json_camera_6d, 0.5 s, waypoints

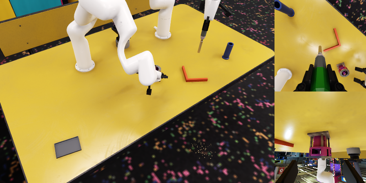R 91 -99 1223, 18 -14 97, -97 -16 15, 89. L 379 -367 1183, -1 69 72, -33 68 -66, 28. Camera 1674, 1 -69 -73
{"right": {"position": [0.091, -0.099, 1.223], "rotation": [-0.138, 0.976, 0.168, -0.974, -0.164, 0.154], "gripper": 0.089}, "left": {"position": [0.379, -0.367, 1.183], "rotation": [0.944, 0.246, -0.220, -0.330, 0.678, -0.657], "gripper": 0.028}}

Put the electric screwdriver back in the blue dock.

{"right": {"position": [0.077, -0.087, 1.140], "rotation": [-0.143, 0.974, 0.174, -0.974, -0.169, 0.147], "gripper": 0.089}, "left": {"position": [0.487, -0.408, 1.215], "rotation": [0.944, 0.240, -0.226, -0.330, 0.680, -0.655], "gripper": 0.000}}
